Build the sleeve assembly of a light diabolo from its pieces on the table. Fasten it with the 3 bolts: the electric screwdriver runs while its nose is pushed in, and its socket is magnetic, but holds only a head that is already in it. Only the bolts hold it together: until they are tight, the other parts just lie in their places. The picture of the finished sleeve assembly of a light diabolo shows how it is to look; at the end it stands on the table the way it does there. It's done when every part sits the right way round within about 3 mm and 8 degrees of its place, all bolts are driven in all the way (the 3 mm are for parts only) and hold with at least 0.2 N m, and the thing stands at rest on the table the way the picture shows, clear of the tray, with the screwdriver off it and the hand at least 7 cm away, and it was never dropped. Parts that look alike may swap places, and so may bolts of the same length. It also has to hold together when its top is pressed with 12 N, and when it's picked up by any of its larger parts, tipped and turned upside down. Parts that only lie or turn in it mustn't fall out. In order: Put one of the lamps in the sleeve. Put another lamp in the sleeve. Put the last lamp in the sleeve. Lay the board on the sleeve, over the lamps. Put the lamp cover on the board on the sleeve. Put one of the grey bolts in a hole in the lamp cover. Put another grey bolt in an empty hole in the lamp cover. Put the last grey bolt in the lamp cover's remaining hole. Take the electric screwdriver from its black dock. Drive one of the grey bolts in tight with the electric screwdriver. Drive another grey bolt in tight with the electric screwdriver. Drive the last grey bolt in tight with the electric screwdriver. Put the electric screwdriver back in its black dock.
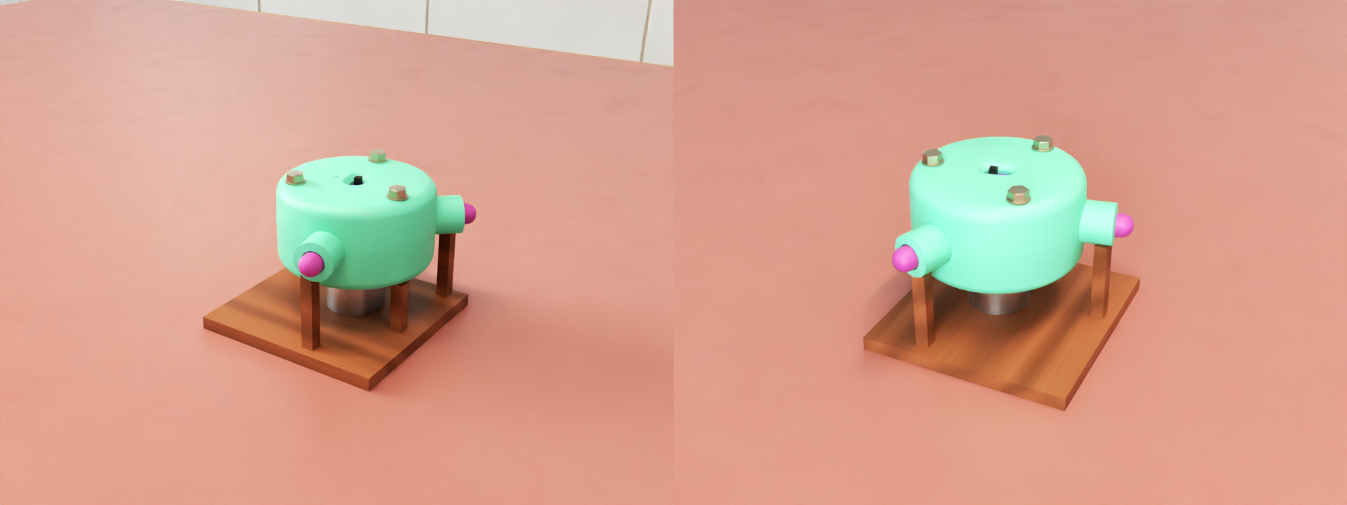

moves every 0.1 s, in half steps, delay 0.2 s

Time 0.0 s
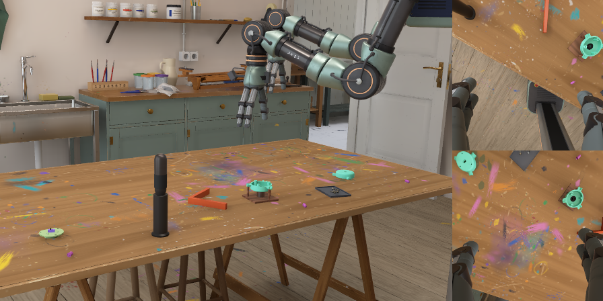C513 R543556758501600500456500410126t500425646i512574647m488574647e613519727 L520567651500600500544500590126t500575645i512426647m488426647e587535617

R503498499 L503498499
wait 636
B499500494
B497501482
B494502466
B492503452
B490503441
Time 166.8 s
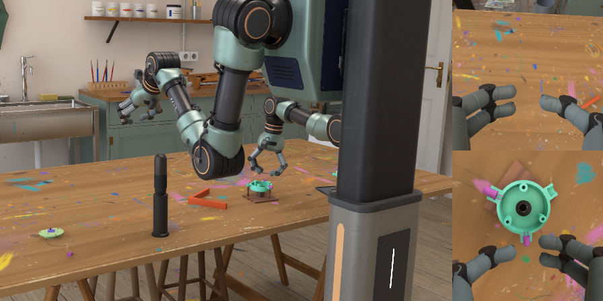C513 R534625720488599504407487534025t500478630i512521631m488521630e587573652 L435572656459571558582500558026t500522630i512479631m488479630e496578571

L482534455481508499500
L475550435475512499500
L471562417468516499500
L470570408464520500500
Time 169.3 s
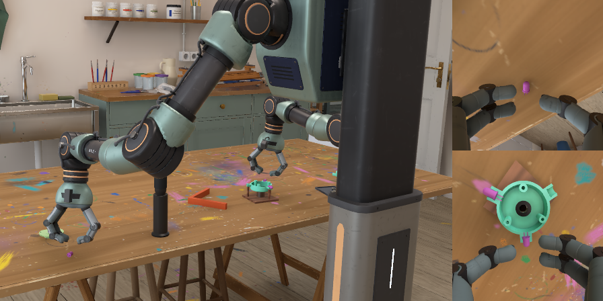C513 R534625720488599504407487534025t500478630i512521631m488521630e587573652 L409635578496598479598500482026t500522630i512479631m488479630e465565532

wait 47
L503500497
L504504495
L505510493
L507516492
L507520492
L505520493
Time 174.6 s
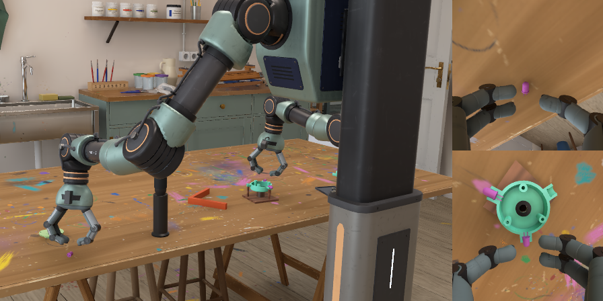C513 R534625720488599504407487534025t500478630i512521631m488521630e587573652 L409636577496598479598500482026t500522630i512479631m488479630e465566532

L501518496
L501514498
L501508498
L501504498
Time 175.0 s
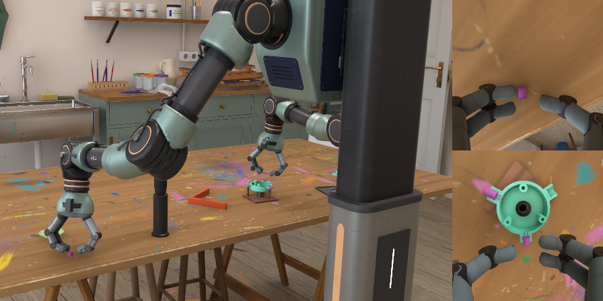C513 R534625720488599504407487534025t500478630i512521631m488521630e587573652 L410641576497598479598500482026t500522630i512479631m488479630e466567533

L503502499t500499499i500501500
L506500500t500497498i500502499m500502499
L511500498t500495498i500503499m500504499
L514500497i500504499
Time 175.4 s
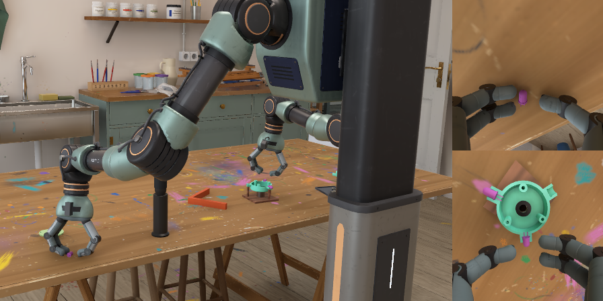C513 R534625720488599504407487534025t500478630i512521631m488521630e587573652 L410643576496598479598500482026t500522630i512480630m488479630e467567533

L510498497t500497499m500503499
Lt500497499i500503500m500503499
hold
Lt500499500m500501500
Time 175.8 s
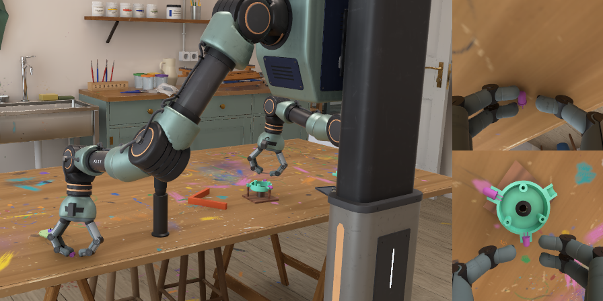C513 R534625720488599504407487534025t500478630i512521631m488521630e587573652 L412643576496598479598500482018t500517628i512483629m488482629e468567532

Lt500498500i500502500m500502500
Lt500498500i500502500m500502500
Lt500497500i500503500m500503500
hold
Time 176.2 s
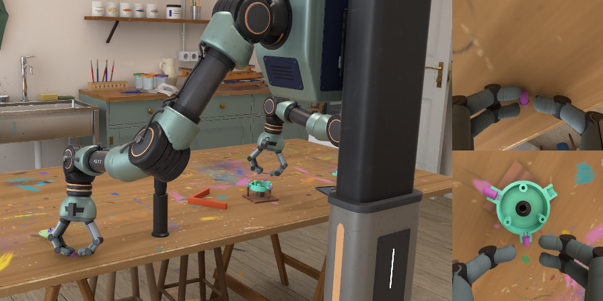C513 R534625720488599504407487534025t500478630i512521631m488521630e587573652 L412643576496598479598500482014t500515627i512485629m488485629e468567532

Lt500498500i500502500m500502500
Lt500498500i500502500m500502500
Lt500502502i500499502m500499502
Lt500499502i500502502m500502502
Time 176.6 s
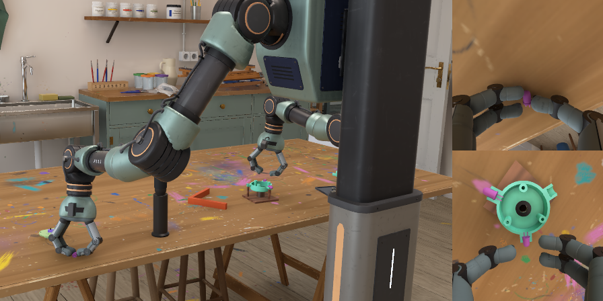C513 R534625720488599504407487534025t500478630i512521631m488521630e587573652 L412643576496598479598500482008t500512627i512488629m488487629e468567532

Lt500497502i500503501m500503501
Lt500496501i500504501m500505500
Lt500496500i500505500m500505500
Lt500501500i500499500m500502500
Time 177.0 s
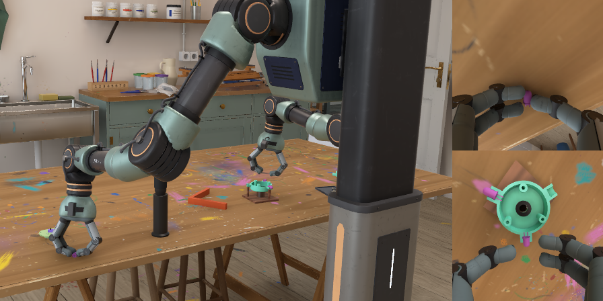C513 R534625720488599504407487534025t500478630i512521631m488521630e587573652 L411643576496598479598500482005t500511629i512490630m488489631e468567532

Lt500498498i500501499m500501499
Lt500496497i500503498m500502498
Lt500494496i500504498m500503497
Lt500495497
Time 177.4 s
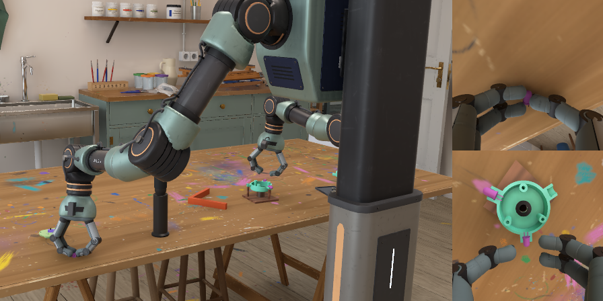C513 R534625720488599504407487534025t500478630i512521631m488521630e587573652 L411643576496598479598500482003t500511630i512490630m488491631e468567532

Lm500504498
hold
hold
hold
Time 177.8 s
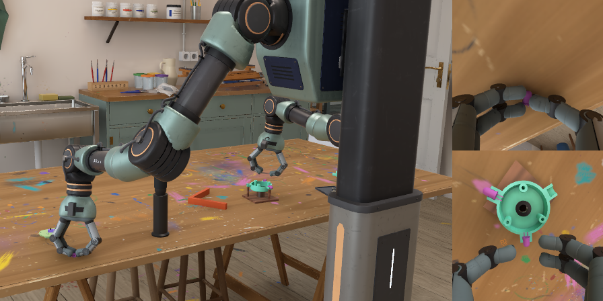C513 R534625720488599504407487534025t500478630i512521631m488521630e587573652 L412643576496598479598500482003t500510630i512490630m488491630e468567532

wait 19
L503498499
L504492501500498500500
L504484508502492501500
L503476522503480503500
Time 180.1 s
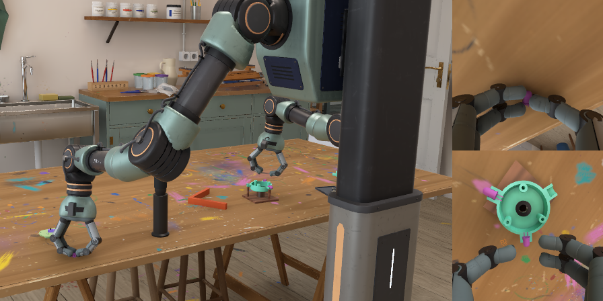C513 R534625720488599504407487534025t500478630i512521631m488521630e587573652 L412643576497598479598500482003t500510630i512490630m488491631e468567532

L508472543505462504500
L516472568507442505500
L520472586507428505500
L522474591507422505500
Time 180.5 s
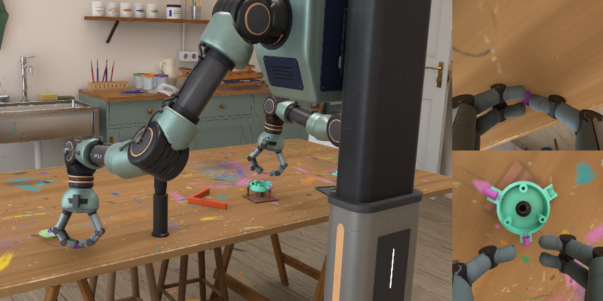C513 R534625720488599504407487534025t500478630i512521631m488521630e587573652 L413638582499598481600502502003t500510630i512490630m488491631e467567534

L522474591507418505500
L520478590507418505500
L519480592506418502500
L521480593504418499500
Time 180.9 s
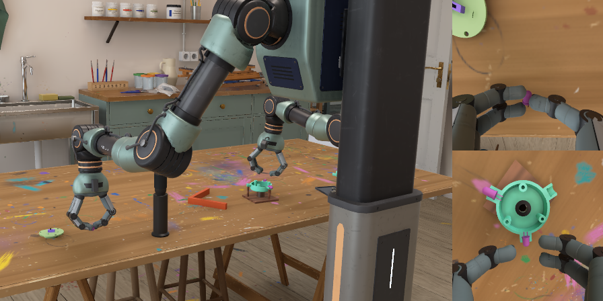C513 R534625720488599504407487534025t500478630i512521631m488521630e587573652 L417633601505599487583503556003t500510630i512490630m488491631e468570548

L522478597503414499500
L520476597501416498500
L519476594501418496500
L518476590499424496500
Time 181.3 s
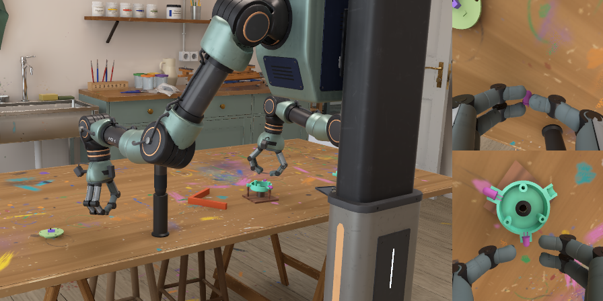C513 R534625720488599504407487534025t500478630i512521631m488521630e587573652 L421629621511599494537502593003t500510630i512490630m488491631e469570564

L516480574499436496500
L512484555499454497500
L508490531501474498500
L504494512500488500500m500504497
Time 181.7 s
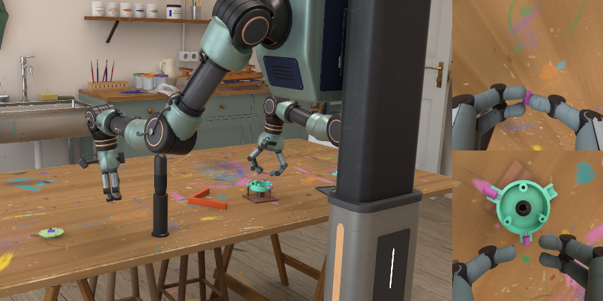C513 R534625720488599504407487534025t500478630i512521631m488521630e587573652 L425625639515599500487502599003t500510630i512490630m488491631e469566578

hold
hold
Lm500504498
hold
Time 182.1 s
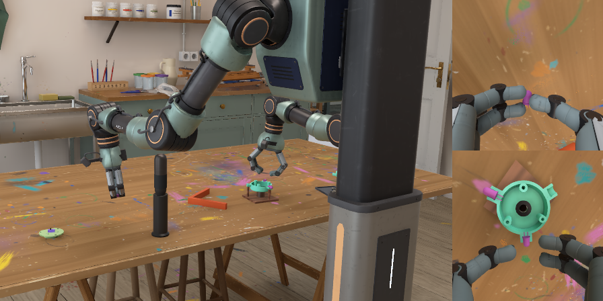C513 R534625720488599504407487534025t500478630i512521631m488521630e587573652 L425625642516599501479503598003t500510630i512490630m488491630e469565581

hold
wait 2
B500499500
B500493500
B500484500
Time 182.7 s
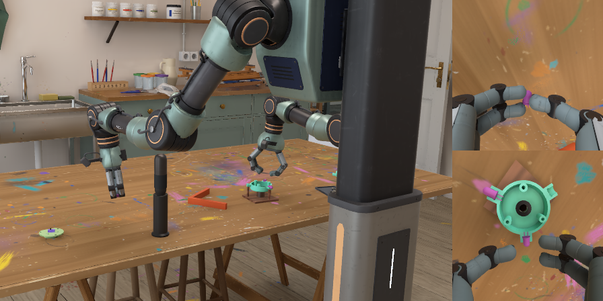C513 R534625720488599504407487534025t500478630i512521631m488521630e587573652 L425625642516599501480502598003t500510630i512490630m488491630e469565581

B500475500
L508494503 B500465500
B499457500
B499450500
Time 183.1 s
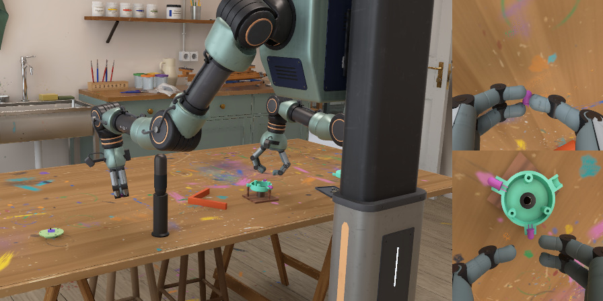C513 R538625723488599505407487534025t500478630i512521631m488521630e592573655 L429625644516599501479502598003t500510630i512490630m488491630e473565584

B499443499
B500438499
B500432500
B500429500
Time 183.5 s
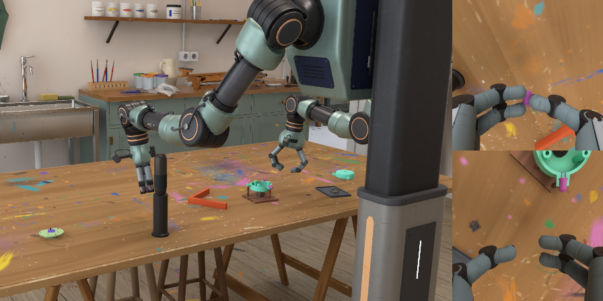C513 R555625735488599504407487534025t500478630i512521631m488521630e608573667 L446625656516599501480502598003t500510630i512490630m488491630e490565596

B499429499
B499426499
B499427500
B499429500
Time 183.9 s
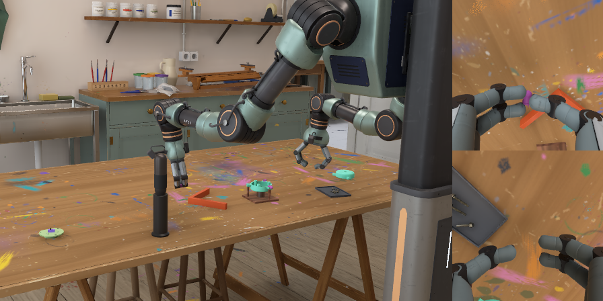C513 R579626752488599504407487534025t500478630i512521631m488521630e632573683 L470625674516599501480502598003t500510630i512490630m488491630e513565613

B499432499
B500437499
B500442500
B500449500
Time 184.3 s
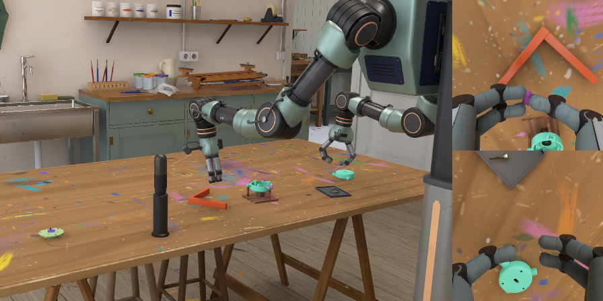C513 R604625769487599504407487534025t500478630i512521631m488521630e656573700 L495624691516599501480502598003t500510630i512490630m488491630e538565630

B499457500
B500466500
B500474500
B500482500
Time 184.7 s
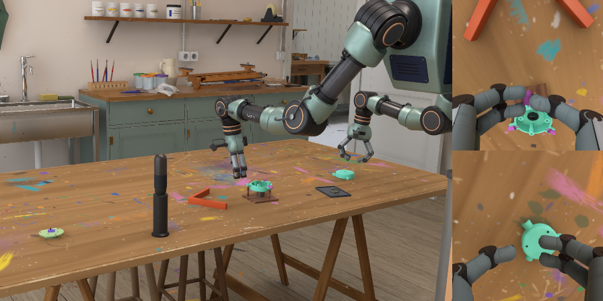C513 R622626782487599504407487535025t500478630i512521631m488521630e674573713 L513624704515599501480503598003t500510630i512490630m488491630e556565642

hold
hold
hold
hold
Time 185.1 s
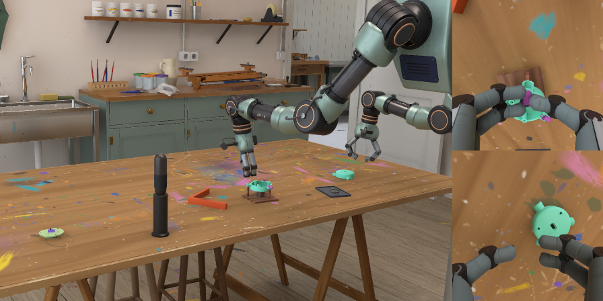C513 R629626786487599504407487534025t500478630i512521631m488521630e681573718 L519624708515599501480503598003t500510630i512490630m488491630e562565647

hold
hold
hold
hold
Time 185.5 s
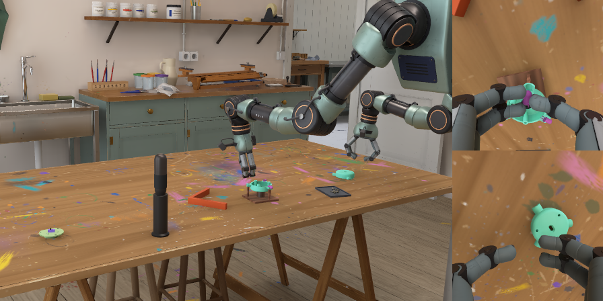C513 R628625785488599504407487534025t500478630i512521631m488521630e681573717 L518625707516599501480502598003t500510630i512490630m488491630e562565647

hold
hold
hold
hold
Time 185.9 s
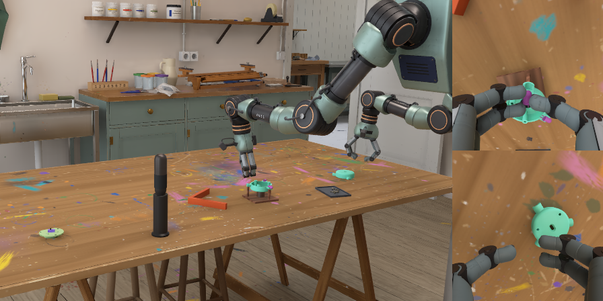C513 R628625786488599504407487534025t500478630i512521631m488521630e681573717 L519625708516599501480502598003t500510630i512490630m488491630e562565647

hold
Li500505498
hold
L502500501
L502504501
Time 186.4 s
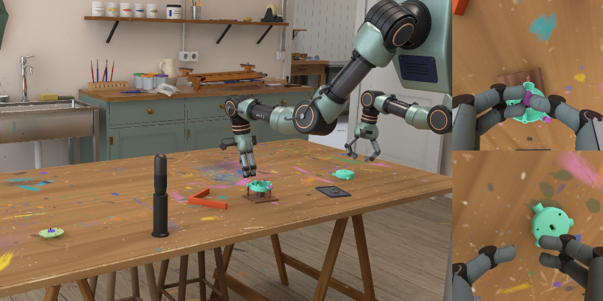C513 R628625786488599504407487534025t500478630i512521631m488521630e681573717 L519625708516599501480502598003t500510630i512490630m488491630e562565647

L502506501
L502508501
L503510499
L501512498
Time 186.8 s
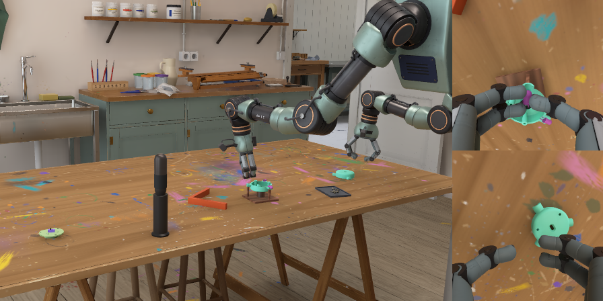C513 R628625786488599504407487534025t500478630i512521631m488521630e681573717 L519626708516599501480503598003t500510630i512491631m488491630e562565647

L501508498
hold
hold
L503498499
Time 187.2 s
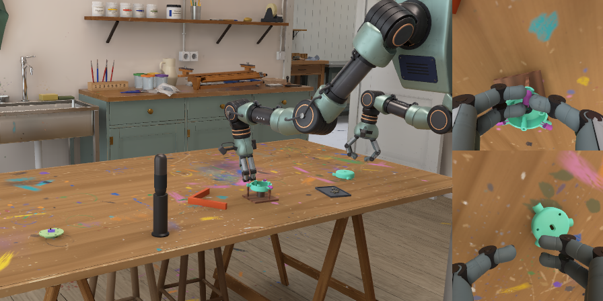C513 R628625786488599504407487534025t500478630i512521631m488521630e681573717 L519628708516599501480503598003t500510630i512491631m488491630e562565648

hold
hold
L501498498
hold
Li500505497
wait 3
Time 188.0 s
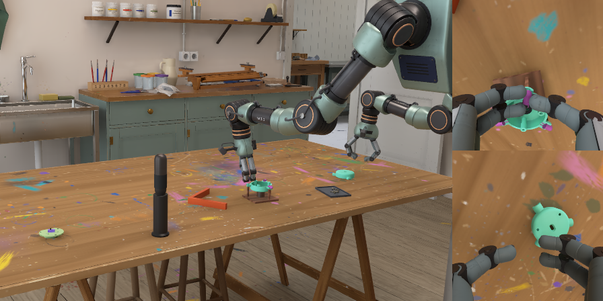C513 R628625786488599504407487534025t500478630i512521631m488521630e681573717 L519628708516599501480502598003t500510630i512491631m488491630e562565648

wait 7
Lm500503499
hold
hold
Lm500504498
hold
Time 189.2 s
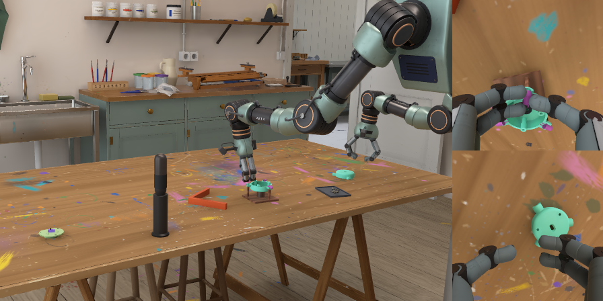C513 R628625786488599504407487534025t500478630i512521631m488521630e681573717 L519628708516599501480502598003t500510630i512491631m488491631e562565648

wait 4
L503500499499498502500
L503504499495498502500
L503508497493498502500
L501508498
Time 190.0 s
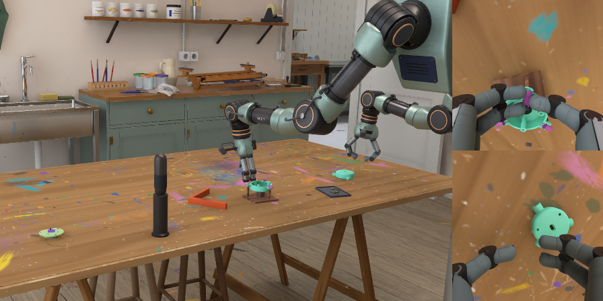C513 R628625786488599504407487534025t500478630i512521631m488521630e681573717 L519628708515599501479503598003t500510630i512491631m488491631e562565648

L501508498
L503504499
hold
L505500498
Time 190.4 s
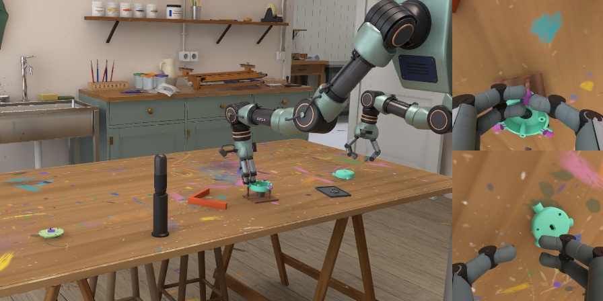C513 R628625786488599504407487534025t500478630i512521631m488521630e681573717 L519631708515599498479506598003t500510630i512491631m488491631e563564649

L505500498
L506500500
L506500500
L504502499
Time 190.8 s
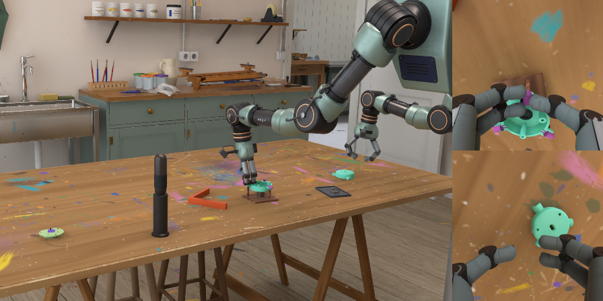C513 R628625786488599504407487534025t500478630i512521631m488521630e681573717 L519631708515599498479505598003t500510630i512491631m488491631e563565649

hold
L505502498
hold
hold
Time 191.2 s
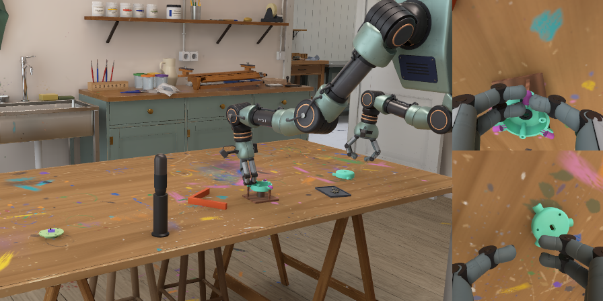C513 R628625786488599504407487534025t500478630i512521631m488521630e681573717 L520631708514599498479505598003t500510629i512491630m488491631e563565649

Lt500497499i500503498m500502499
Lt500499500i500501500m500501500
Lt500501500i500499500m500499500
Lt500502500i500498500m500498500
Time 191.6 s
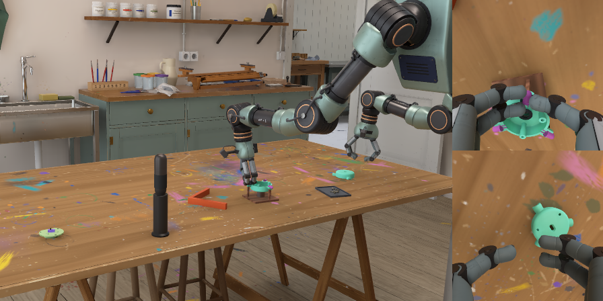C513 R628625786488599504407487534025t500478630i512521631m488521630e681573717 L520631708514599498478505598003t500510629i512490630m488490631e563565649

Lt500501500i500499500m500499500
Lt500503501i500498500m500498500
Lt500504501i500498500m500498500
hold
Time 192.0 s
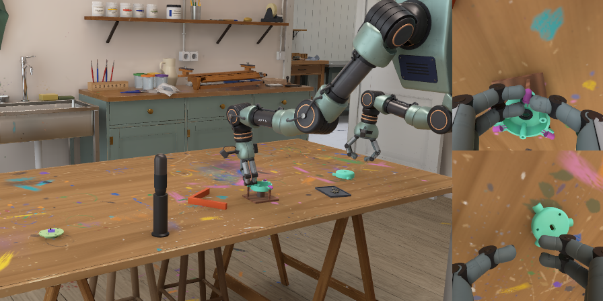C513 R628625786488599504407487534025t500478630i512521631m488521630e681573717 L520631708514599498479505598005t500511628i512489631m488489631e563565649

L503498499t500506502i500497500m500497500
L502496501t500506502m500497500
L500494500t500510502i500494500m500494500
L500488500t500511502i500494500m500494500
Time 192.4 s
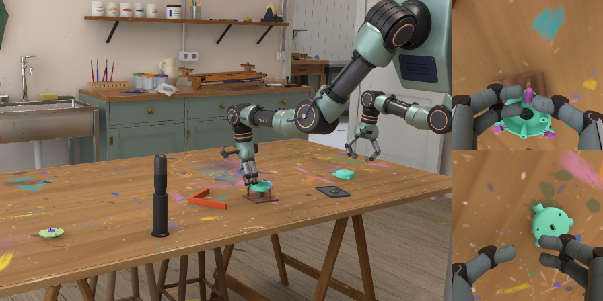C513 R628625786488599504407487534025t500478630i512521631m488521630e681573717 L520631708515599498479505598011t500514628i512486631m488486631e563565649

L501482498t500505500i500495500m500495500
L501478496t500501500i500497500m500497500
L503478497t500498500i500498500
L503482499
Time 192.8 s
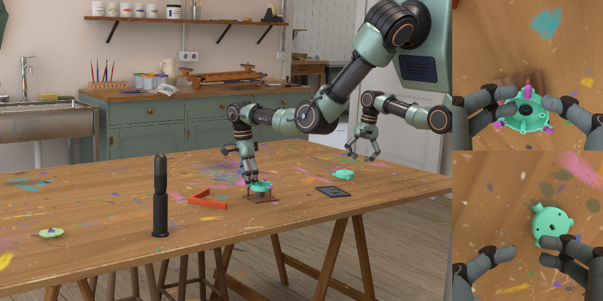C513 R628625786488599504407487534025t500478630i512521631m488521630e681573717 L520629708515599498479505598026t500524630i512481631m488480631e563565649

L502488501t500499500
hold
hold
hold
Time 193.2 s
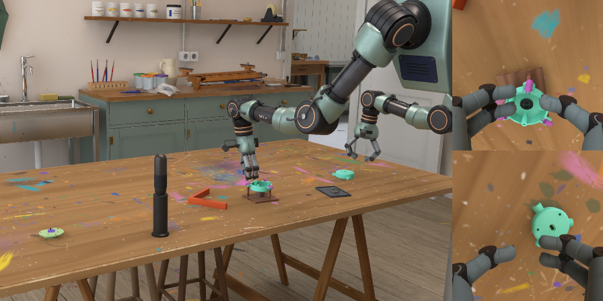C513 R628625786488599504407487534025t500478630i512521631m488521630e681573717 L520626708515599498479505598026t500522630i512479631m488480631e563565649

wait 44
L503500497499500502500
L507502494497500503500
L510504491495502507500
L516504487491506512500
L518506481489506513500
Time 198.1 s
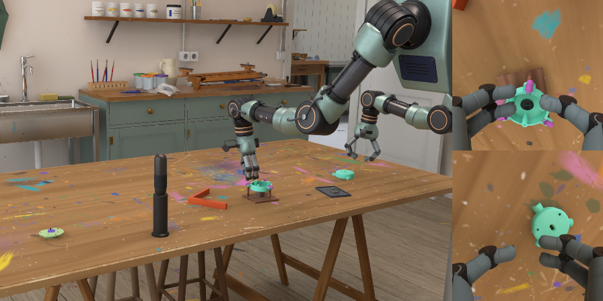C513 R628625786488599504407487534025t500478630i512521631m488521630e681573717 L520627708514599497478506597026t500522630i512479631m488479631e564566649

L517508483489506513500
L512512485492504510500
L507512492495502507500
L504510495497502503500
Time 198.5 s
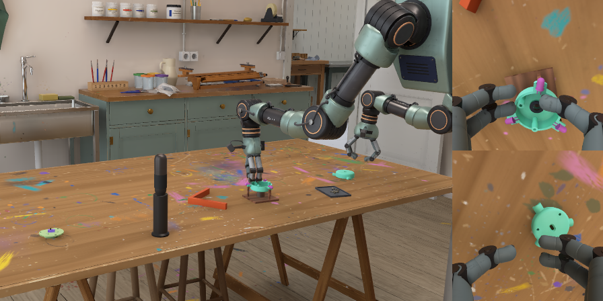C513 R628625786488599504407487534025t500478630i512521631m488521630e681573717 L523628705505599490482511598026t500522630i512479631m488479631e570569648

L503508499
L501504498
hold
hold
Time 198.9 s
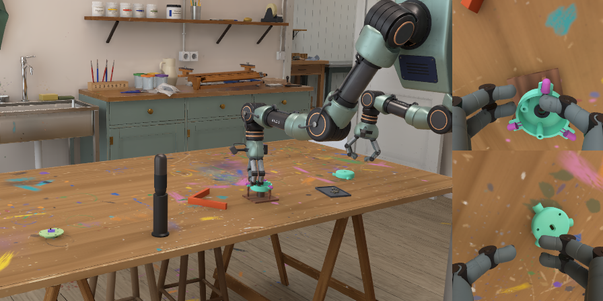C513 R628625786488599504407487534025t500478630i512521631m488521630e681573717 L524631704502599487483513598025t500522629i512479631m488479631e572570648

hold
Lt500501501
hold
Lt500502501
hold
L501500496
L501494496
L498488499
L493482506
L489478513t500499500
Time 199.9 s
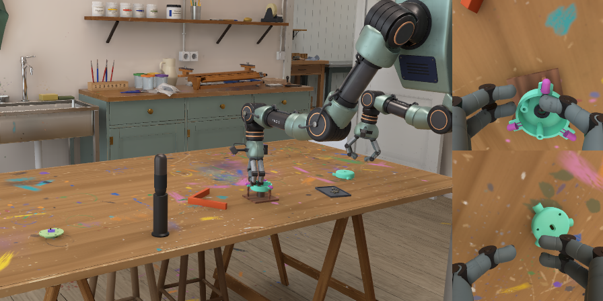C513 R628625786488599504407487534025t500478630i512521631m488521630e681573717 L524631704502599487483513598026t500522629i512479631m488479631e572570648

L487482517
L486486516
L489490513
L492492505
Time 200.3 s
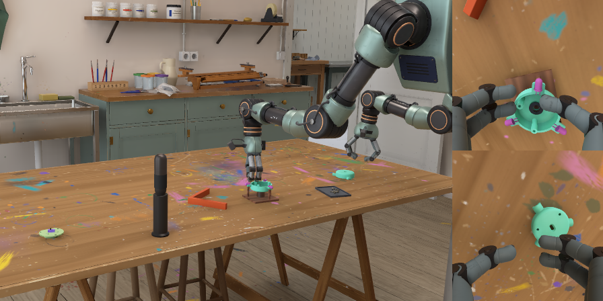C513 R628625786488599504407487534025t500478630i512521631m488521630e681573717 L522627706502599487483513598026t500522630i512479631m488479631e570568650

L497494501
hold
hold
hold
